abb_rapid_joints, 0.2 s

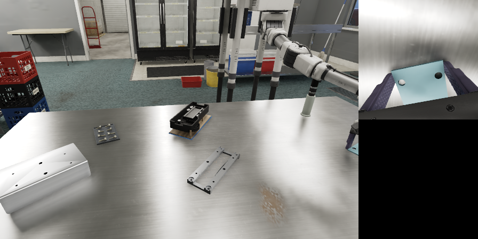R joints 13 78 -93 40 88 -79 -85, 913 98 13, -2 6 -100, -93 -38 0, 86. Torso joints 667. Base. Camera 1502 -672 520, -88 10 -47, 11 99 -1
MoveAbsJ [13.4,77.8,-93.2,40.3,87.9,-78.5,-85.0], vmax, fine, tool0;
g_MoveTo 86.0;
Set_torso [666.8];
Set_base [0.0,0.0,0.0];

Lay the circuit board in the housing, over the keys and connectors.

MoveAbsJ [15.8,79.1,-92.7,45.0,87.6,-79.8,-81.3], vmax, fine, tool0;
g_MoveTo 76.0;
Set_base [0.0,-0.1,0.0];
